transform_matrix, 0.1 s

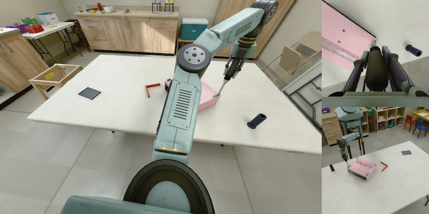R 802 -291 261, 0 -3 -100, -35 -94 2, 32. Base. Camera 233 11 574, 65 9 -75, 13 -99 0
matrix: 0.938 -0.347 0.000 0.802 -0.347 -0.937 -0.026 -0.291 0.009 0.024 -1.000 0.261; gripper: 0.032
base: 0.000 0.000 0.000

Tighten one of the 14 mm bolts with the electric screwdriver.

matrix: 0.938 -0.347 -0.008 0.802 -0.347 -0.937 -0.025 -0.291 0.002 0.026 -1.000 0.259; gripper: 0.000
